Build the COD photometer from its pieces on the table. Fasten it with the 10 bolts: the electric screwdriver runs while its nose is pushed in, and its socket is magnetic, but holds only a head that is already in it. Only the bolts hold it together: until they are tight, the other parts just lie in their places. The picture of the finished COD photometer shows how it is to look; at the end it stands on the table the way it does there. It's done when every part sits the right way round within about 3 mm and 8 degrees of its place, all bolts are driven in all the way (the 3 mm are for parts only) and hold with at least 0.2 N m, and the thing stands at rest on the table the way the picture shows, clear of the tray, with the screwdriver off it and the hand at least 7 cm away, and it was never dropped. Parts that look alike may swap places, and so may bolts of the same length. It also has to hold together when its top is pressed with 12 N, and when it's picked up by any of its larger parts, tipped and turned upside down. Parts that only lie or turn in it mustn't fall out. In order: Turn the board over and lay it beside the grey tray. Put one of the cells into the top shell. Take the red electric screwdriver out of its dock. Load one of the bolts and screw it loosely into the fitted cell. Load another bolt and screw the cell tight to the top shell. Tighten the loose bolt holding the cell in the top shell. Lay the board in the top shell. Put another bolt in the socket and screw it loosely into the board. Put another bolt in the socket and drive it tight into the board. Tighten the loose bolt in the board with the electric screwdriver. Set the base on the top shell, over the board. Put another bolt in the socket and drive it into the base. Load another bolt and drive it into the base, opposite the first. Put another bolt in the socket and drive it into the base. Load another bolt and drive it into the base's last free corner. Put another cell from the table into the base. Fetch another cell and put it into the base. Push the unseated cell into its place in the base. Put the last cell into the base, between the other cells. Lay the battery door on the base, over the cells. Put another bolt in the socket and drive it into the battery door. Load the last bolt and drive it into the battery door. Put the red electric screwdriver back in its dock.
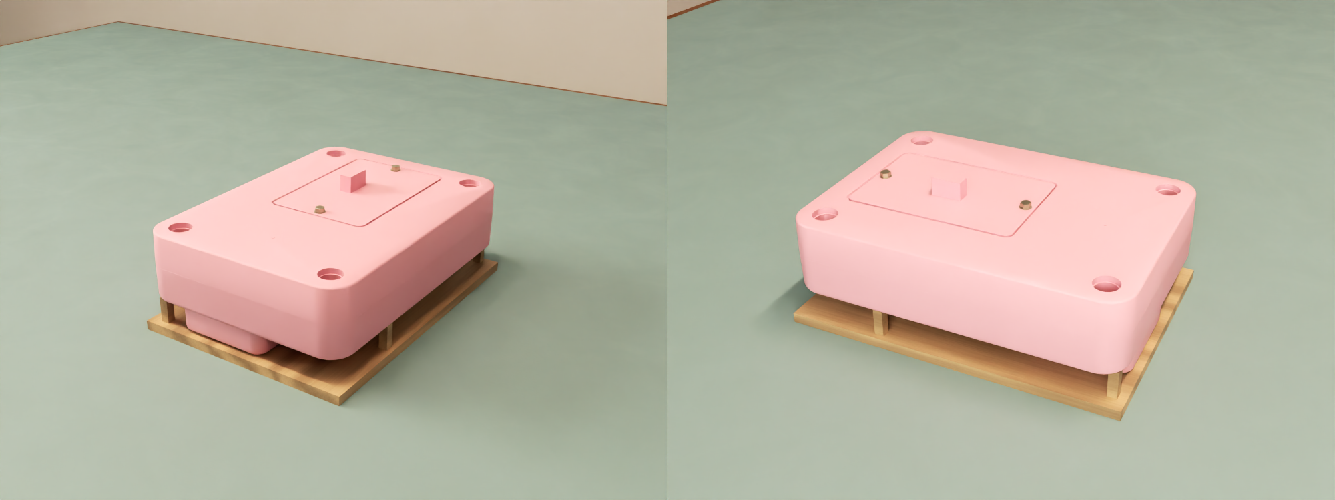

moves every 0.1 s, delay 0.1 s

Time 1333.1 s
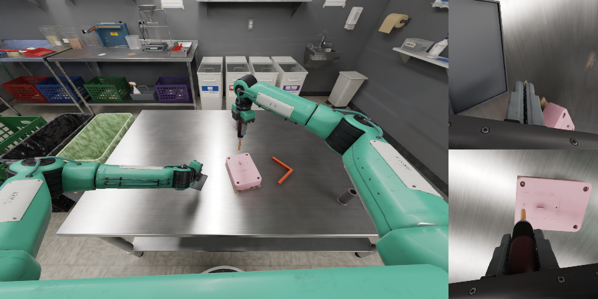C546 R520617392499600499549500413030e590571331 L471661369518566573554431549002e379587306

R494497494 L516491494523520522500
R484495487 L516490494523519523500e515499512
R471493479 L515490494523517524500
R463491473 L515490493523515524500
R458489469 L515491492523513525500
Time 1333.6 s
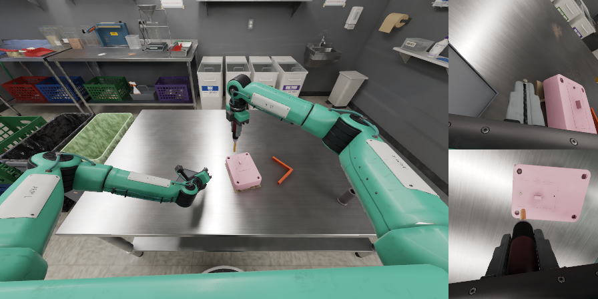C546 R509615385499600500549500413030e586571332 L479656366523541589588453499002e386587312

R457489468 L515491492523511526500
R458490468 L515491494523509526500e522508509
R460493468 L515491497521508524500e518510506
R470499474 L513495505514505516500
R481505483 L510500514507502507500
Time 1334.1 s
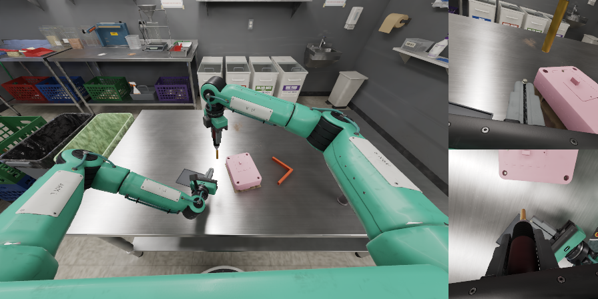C546 R489612369500600500549500413030e574570334 L486653365525516595597498475002e397590317

R493506493 L506501513
L503501506
hold
R500497498
hold
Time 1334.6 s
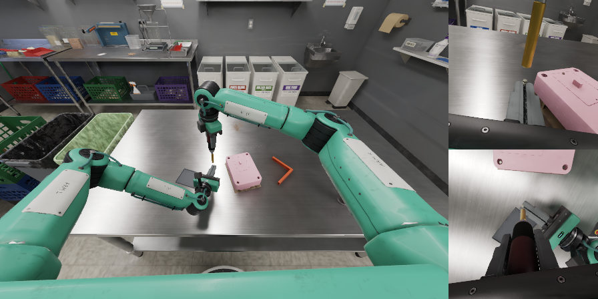C546 R487614368499600499549500413030e573572334 L488653369526515595597500474002e399591317

hold
L500499499
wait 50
R501499499
R502503500
R503509500
R503511501
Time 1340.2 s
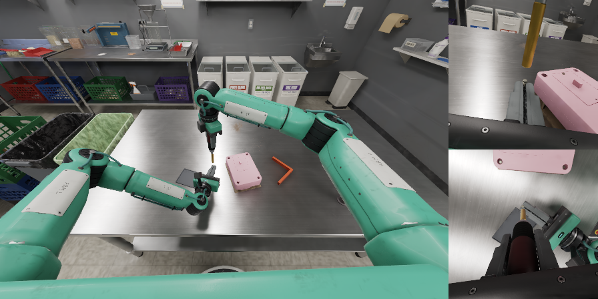C546 R487615368499600499549500413030e573572334 L488653369525515595597499474002e399591317

R503510501
R502506500
hold
hold
hold
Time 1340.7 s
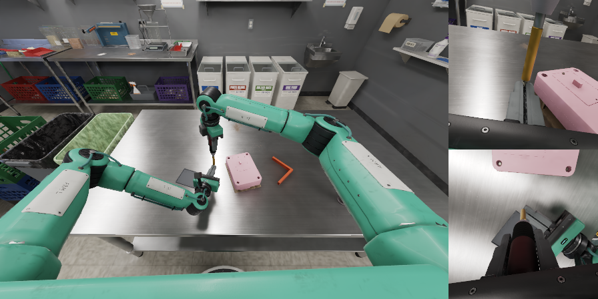C546 R488619369499600499549500413030e574574334 L488653369525515595597499474002e398591317

hold
hold
hold
hold
hold
hold
hold
hold
R500498498
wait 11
R501500498
R501501498
R501504498
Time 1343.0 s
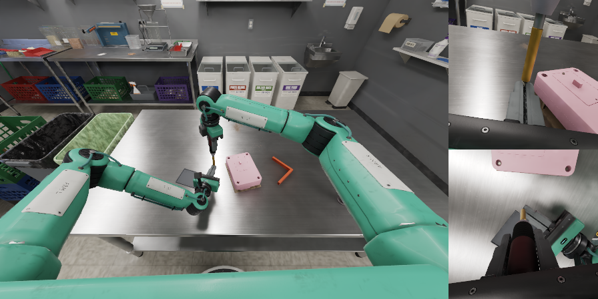C546 R488619368499600499549500413030e574574333 L488653369526515595597499474002e399591317

R500505498
R500507498
R500508498
R501507498
L501495499502500500500
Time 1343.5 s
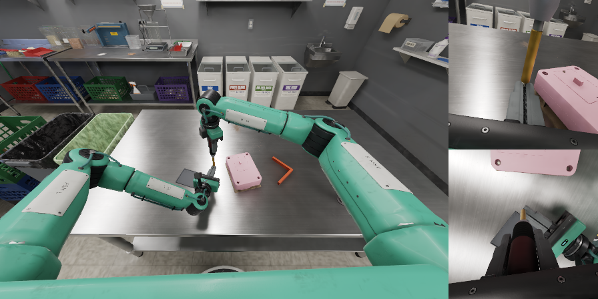C546 R488622368500600500549500413030e574575333 L488654369526516595597500474002e399591317

R500501497
R500496497
R500496498 L501496500501500500500
hold
hold
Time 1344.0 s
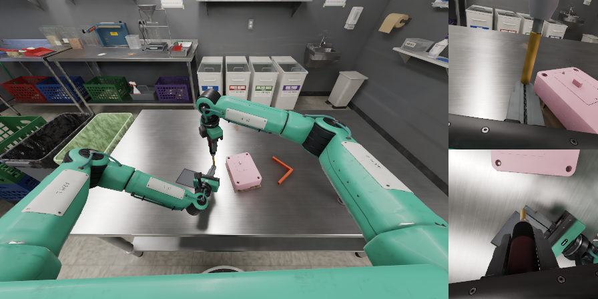C546 R488620368500600500549500413030e574575333 L488653369526515595597500474001e399591317

hold
L500498499
hold
hold
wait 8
L501499499501500500514
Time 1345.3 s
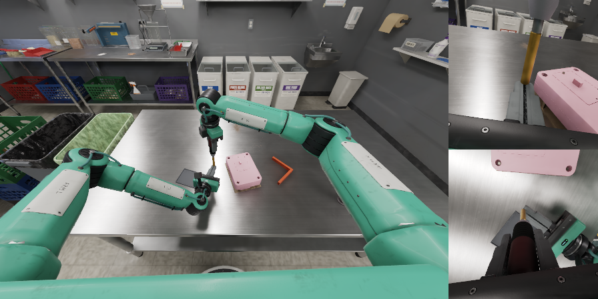C546 R488620368499600500549500413030e574575333 L488653369526516595597500474002e398591317

L501499499501500500512
hold
L500499499
hold
hold
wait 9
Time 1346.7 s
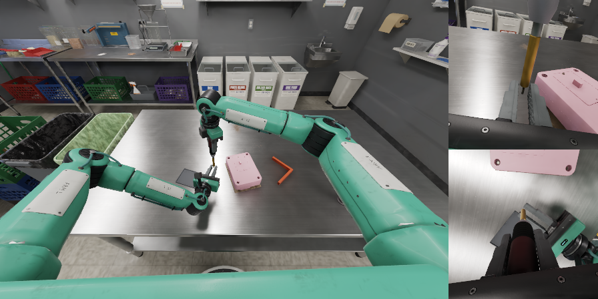C546 R488621368499600499549500413030e574575333 L488653369526515596597500474014e399591317

hold
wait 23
R501496499
R501488499
R505480499
R518480499
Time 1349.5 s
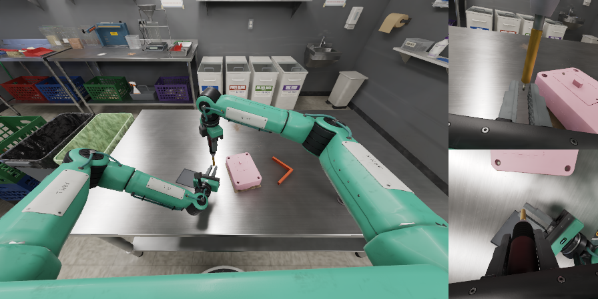C546 R488617368499600499549500413030e574573334 L488653369526515596597500474014e399591317

R532486499 L503499497499501500500
R544492500 L513497493497503501500
R550497501 L525495488494506503500
R551506503 L538494483491509504500e517486512
R549513504 L545493479489512505500
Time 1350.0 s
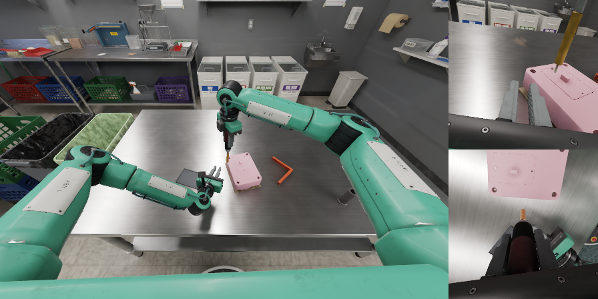C546 R510615369499600500549500413030e594573330 L497652365533523592594501466014e402588320

R544517503 L547492476488513505500
R537517502 L543493476489512505500e524482513
R523517500 L532503485492509503500
R511515500 L522513495495506502500
R502508500 L511520503
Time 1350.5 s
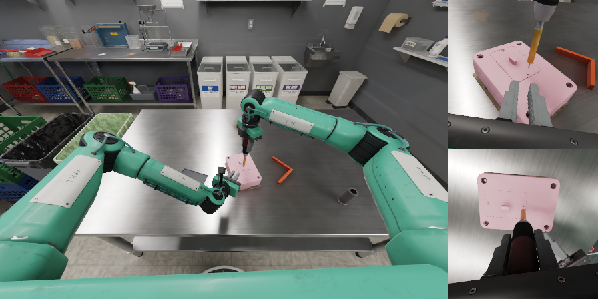C546 R525624370499600499549500413030e606577324 L516652357546540579587501450014e412582325

L504519505
L501511502
L500503500
hold
hold
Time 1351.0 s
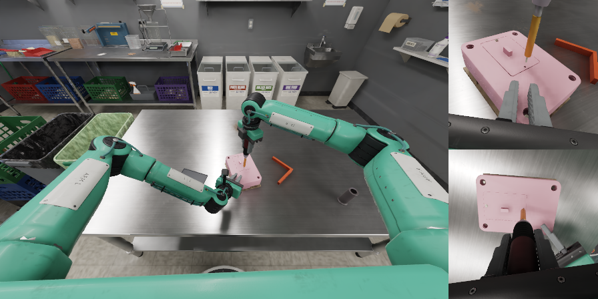C546 R526624370499600499549500413030e606577324 L518658358546541579586500449014e415585325

hold
hold
hold
hold
hold
R500499499
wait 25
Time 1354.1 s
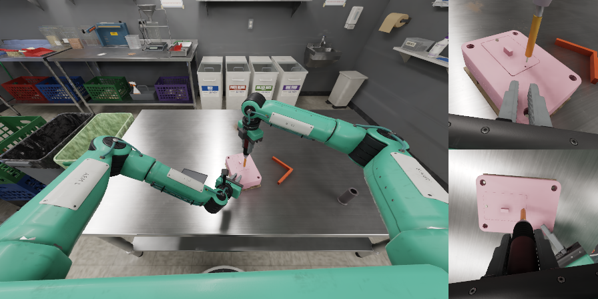C546 R526625371499600499549500413030e606577324 L518658358546541579586500449014e415585325

hold
hold
hold
hold
hold
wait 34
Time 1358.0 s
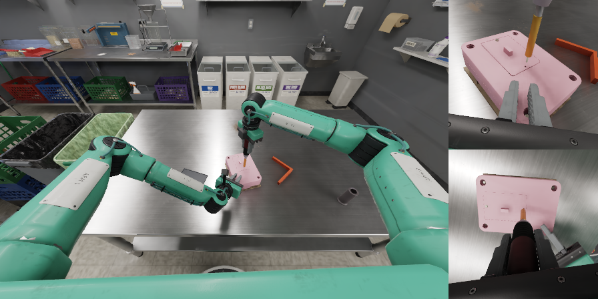C546 R526625371499600499549500413030e606577324 L518658358546541579586500449014e415585325

hold
hold
hold
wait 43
R499499498
R499503498
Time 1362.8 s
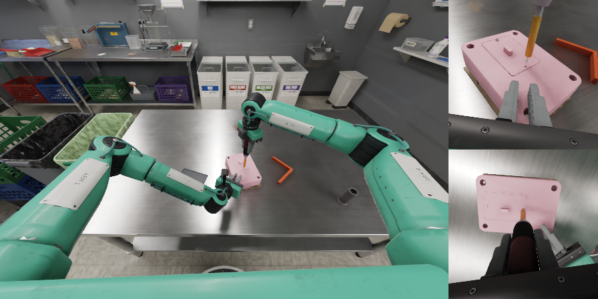C546 R526625371499600499549500413030e606577324 L518658358546541579586500449014e415585325

R499505497
R499503497
hold
hold
hold
hold
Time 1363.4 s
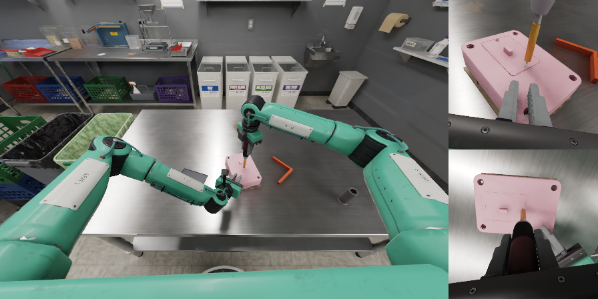C546 R526627370499600499549500413030e606578323 L518658358546541579586500449014e415585325

hold
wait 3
R499499499
R500501500
R500501499
R499501499
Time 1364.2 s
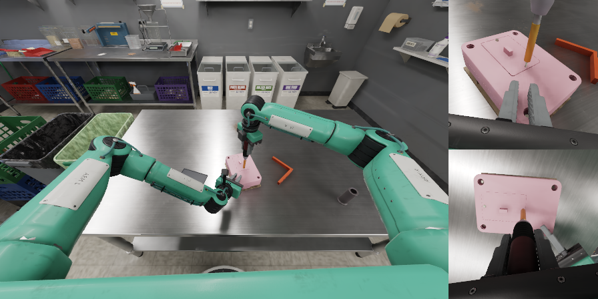C546 R526627370499600499549500413030e606579323 L518658358546541579586500449014e415585325

R499500498
R500501498
R500501498
R500502498
R499502498
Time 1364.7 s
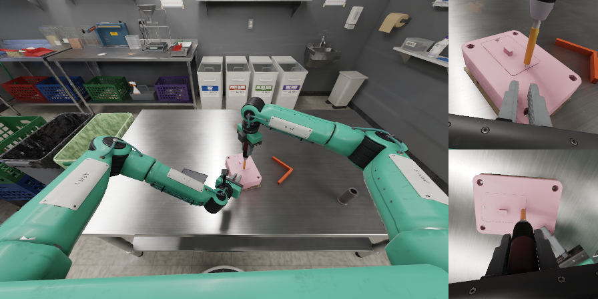C546 R526629370499600500549500413030e606579323 L518658358546541579586500449014e415585325

R499501498
R499500499
hold
R499500499
R498500498499500500500
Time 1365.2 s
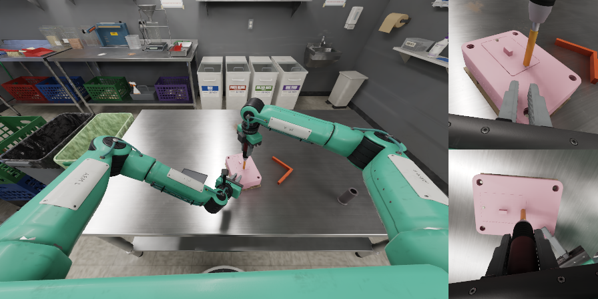C546 R525629370499600500549500413030e606579323 L518658358546541579586500449014e415585325

R498500497
R499500496
R500500495
R501500496
R501500497
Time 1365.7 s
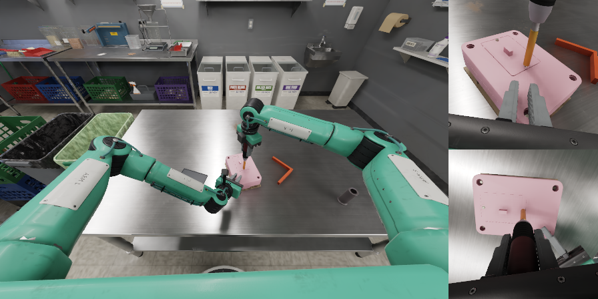C546 R525629370500600501549501413030e606579323 L518658358546541579586500449014e415585325

R501500498
R500500499
R499500500
hold
R498500499
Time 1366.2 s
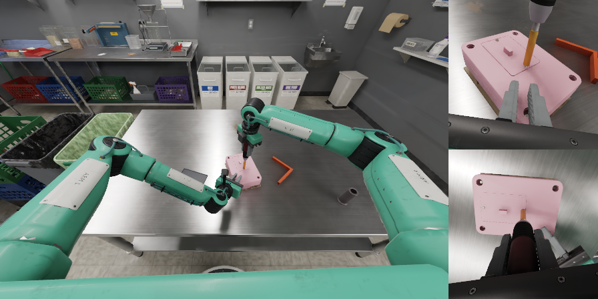C546 R526629370499600499549500413030e606579323 L518658358546541579586500449014e415585325

hold
R498499498
hold
hold
hold
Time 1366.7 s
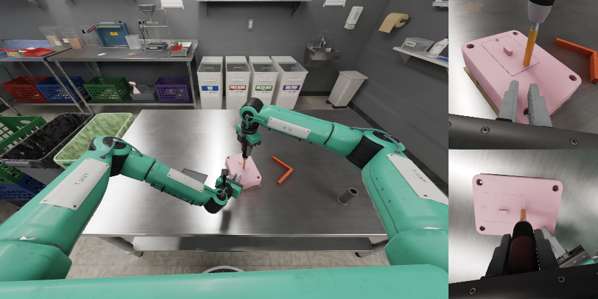C546 R525629370500600500549499413030e605579323 L518658358546541579586500449014e415585325

hold
hold
hold
R499500498
R500503497
R500505497
R500505497
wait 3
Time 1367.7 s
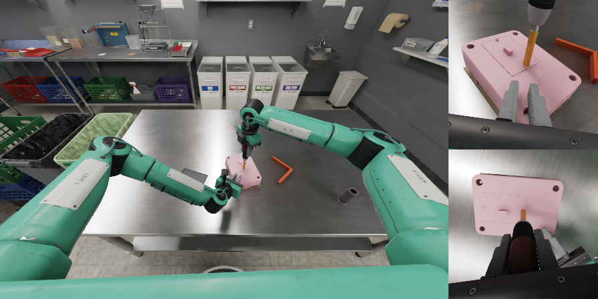C546 R525630370500600500549500413030e606580323 L518658358546541579586500449014e415585325

hold
hold
hold
hold
hold
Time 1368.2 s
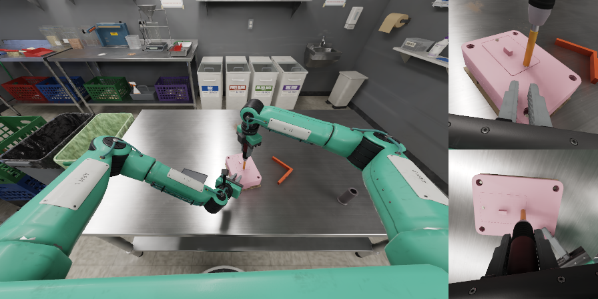C546 R525630370500600500549500413030e606580323 L518658358546541579586500449014e415585325

hold
hold
hold
hold
hold
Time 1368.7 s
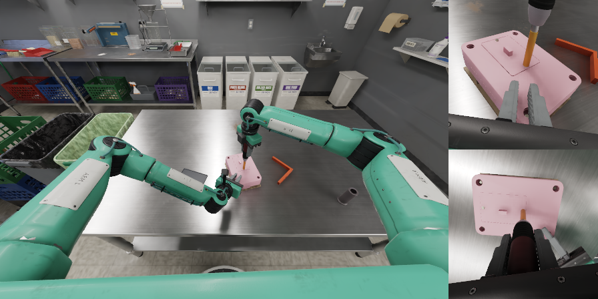C546 R525630370500600500549500413030e606580323 L518658358546541579586500449014e415585325

hold
hold
hold
hold
hold
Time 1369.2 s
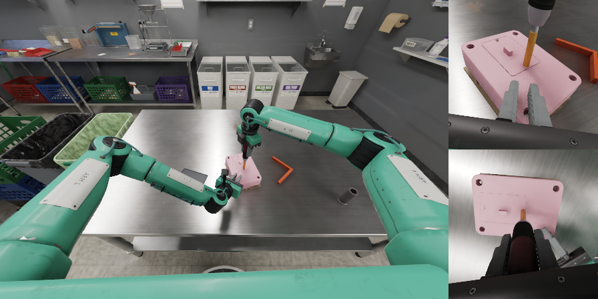C546 R525630370500600500549500413030e606580323 L518658358546541579586500449014e415585325

hold
hold
hold
hold
hold
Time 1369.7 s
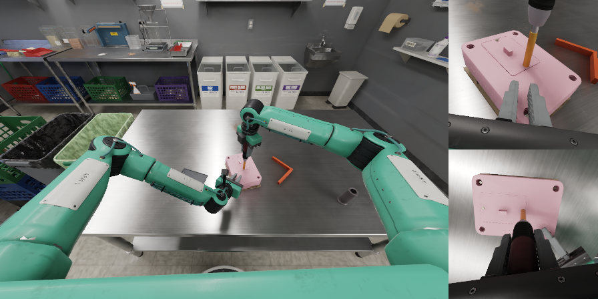C546 R525630370500600500549500413030e606580323 L518658358546541579586500449014e415585325

hold
hold
hold
R499503498
R499504498
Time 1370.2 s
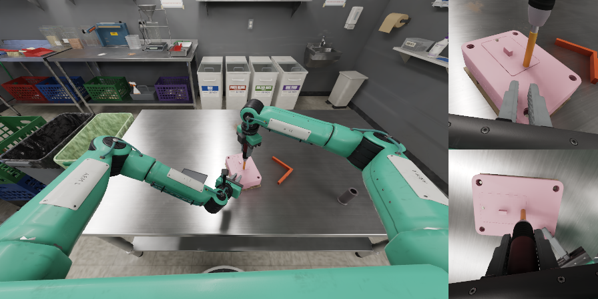C546 R525630370500600500549500413030e606580323 L518658358546541579586500449014e415585325

hold
R499504497
hold
R500504498
R500504498
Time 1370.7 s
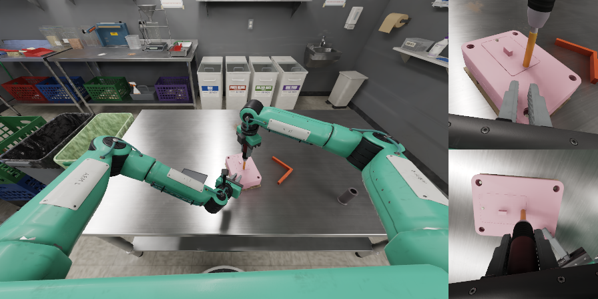C546 R525631370500600500549500413030e606580323 L518658358546541579586500449014e415585325

hold
R499504497
R499505497
hold
hold
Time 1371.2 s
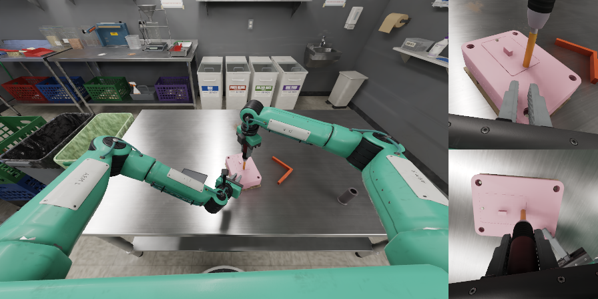C546 R525631370500600500549500413030e606580323 L518658358546541579586500449014e415585325

hold
hold
hold
R500505498
hold
